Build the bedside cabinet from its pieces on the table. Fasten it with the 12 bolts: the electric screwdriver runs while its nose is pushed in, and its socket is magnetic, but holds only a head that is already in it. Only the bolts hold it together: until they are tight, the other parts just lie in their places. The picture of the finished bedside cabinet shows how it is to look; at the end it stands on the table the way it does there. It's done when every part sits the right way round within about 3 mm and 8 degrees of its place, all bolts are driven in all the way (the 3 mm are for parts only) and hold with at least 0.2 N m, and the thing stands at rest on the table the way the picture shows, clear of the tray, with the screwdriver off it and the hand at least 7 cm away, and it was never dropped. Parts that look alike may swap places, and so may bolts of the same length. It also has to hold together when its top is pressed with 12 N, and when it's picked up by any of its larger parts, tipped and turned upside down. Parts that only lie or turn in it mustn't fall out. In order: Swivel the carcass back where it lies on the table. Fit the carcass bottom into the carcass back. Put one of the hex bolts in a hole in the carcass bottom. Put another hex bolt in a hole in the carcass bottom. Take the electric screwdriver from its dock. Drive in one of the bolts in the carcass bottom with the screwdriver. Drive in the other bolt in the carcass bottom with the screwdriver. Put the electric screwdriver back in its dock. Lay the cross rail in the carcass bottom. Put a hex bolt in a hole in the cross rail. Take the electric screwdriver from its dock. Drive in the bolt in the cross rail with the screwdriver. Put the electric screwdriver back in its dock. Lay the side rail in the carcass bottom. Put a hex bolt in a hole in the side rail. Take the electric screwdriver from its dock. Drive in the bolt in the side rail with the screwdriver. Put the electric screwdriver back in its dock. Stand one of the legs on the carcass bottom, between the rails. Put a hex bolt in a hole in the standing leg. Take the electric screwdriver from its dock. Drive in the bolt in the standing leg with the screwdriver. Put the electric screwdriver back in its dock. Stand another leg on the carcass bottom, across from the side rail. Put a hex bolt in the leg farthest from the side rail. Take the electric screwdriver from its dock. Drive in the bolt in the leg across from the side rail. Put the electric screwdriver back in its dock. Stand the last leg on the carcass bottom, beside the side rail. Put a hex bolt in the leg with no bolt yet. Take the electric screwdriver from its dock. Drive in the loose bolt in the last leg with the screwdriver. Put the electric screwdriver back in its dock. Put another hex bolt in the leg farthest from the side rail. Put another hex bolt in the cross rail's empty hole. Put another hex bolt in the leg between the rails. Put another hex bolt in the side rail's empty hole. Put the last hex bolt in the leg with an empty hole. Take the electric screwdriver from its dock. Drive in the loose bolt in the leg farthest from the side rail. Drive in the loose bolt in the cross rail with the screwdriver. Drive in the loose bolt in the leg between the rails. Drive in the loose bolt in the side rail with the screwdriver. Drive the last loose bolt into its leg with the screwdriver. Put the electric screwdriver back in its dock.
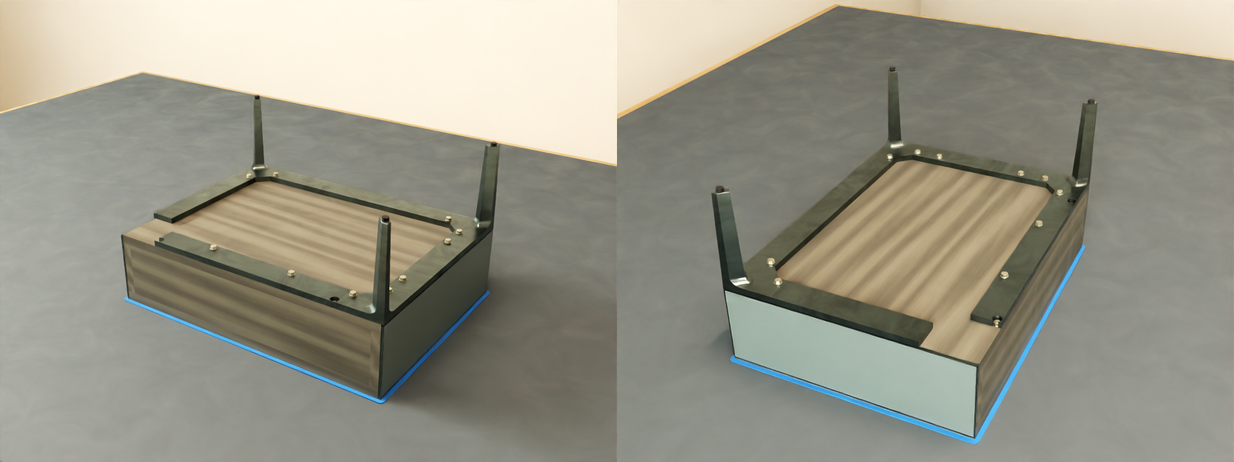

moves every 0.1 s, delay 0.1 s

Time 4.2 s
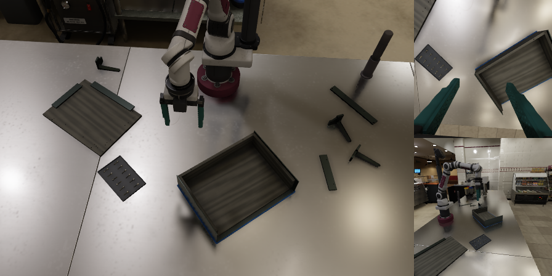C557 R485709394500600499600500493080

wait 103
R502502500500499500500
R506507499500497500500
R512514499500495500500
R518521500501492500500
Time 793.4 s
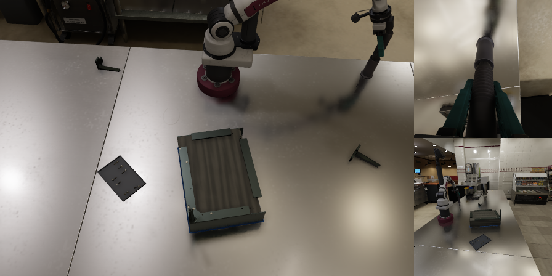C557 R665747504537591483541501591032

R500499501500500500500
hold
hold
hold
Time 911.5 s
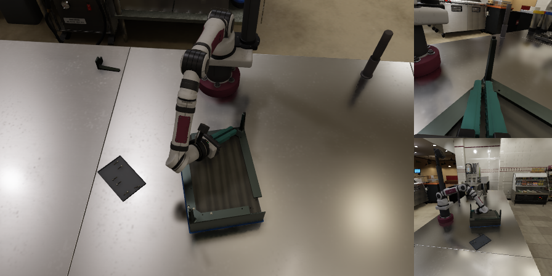C557 R523755421568534566570499429006

hold
R500501500
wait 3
R500500500500500500514
R500500500500500500507
hold
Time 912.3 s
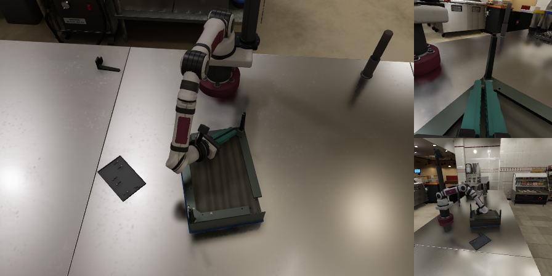C557 R523755420568534566570499429006

hold
hold
hold
hold
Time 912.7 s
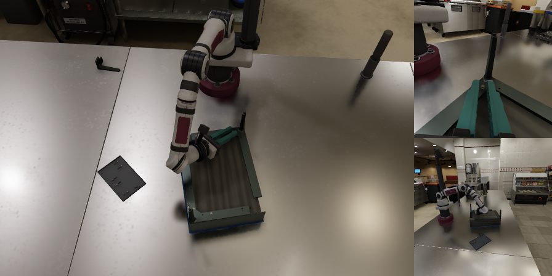C557 R523755420568534566570499429013

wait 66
R500499500
R500496500
R500492500
R499486500
R500479500
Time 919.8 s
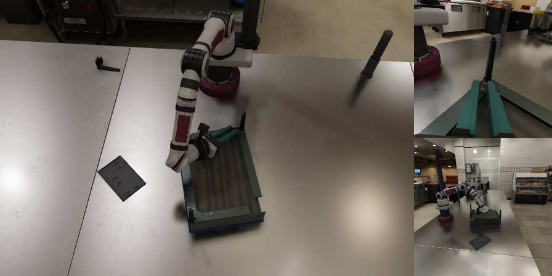C557 R523752420568534566570499428013

R501470500500499501500
R504464500499497501500
R507462502498494502500
R511463503498491504500
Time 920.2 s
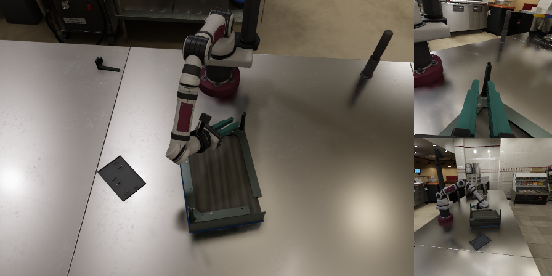C557 R524738421564537567573499431013

R516468503497487506500
R520473503495485507500
R522476503494484507500
R522477503494484507500
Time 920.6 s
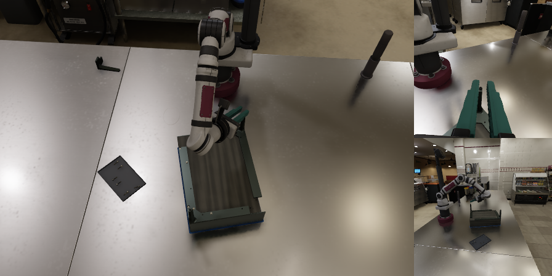C557 R532726422545548575585503447013

R522479502493484506500
R522482501493484506500
R523485501492484506500
R524487502491485505500
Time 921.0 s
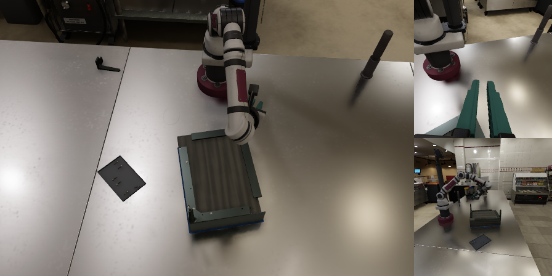C557 R541718422521560577594507468013

R524488502491485505500
R524490501491485505500
R526493501490485504500
R527495502489485503539
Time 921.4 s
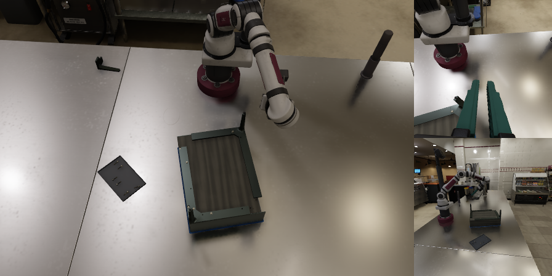C557 R550714423502570572598511486013

R528496504489485502500
R529496505489486501500
R532497504489486501500
R534497504488486500500
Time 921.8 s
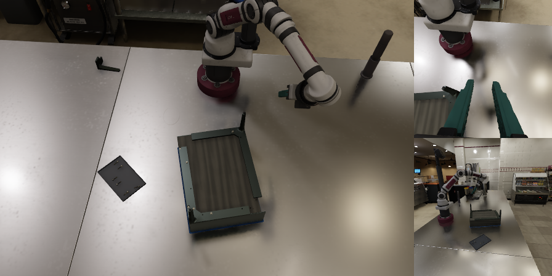C557 R564713425483581556599515508046

R535498505488486499500
R536498506488486498500
R538497509488486498500
R541497512488485497500
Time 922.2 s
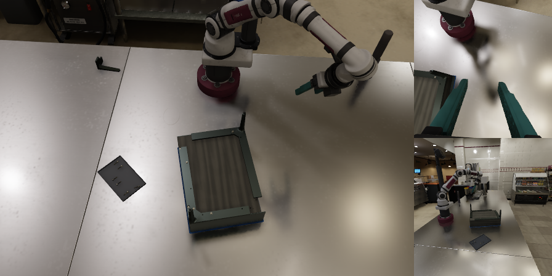C557 R577712427475589539596516524052

R543498513488485496500
R543498514489486495500
R544497518489486494500
R545497522489486493500
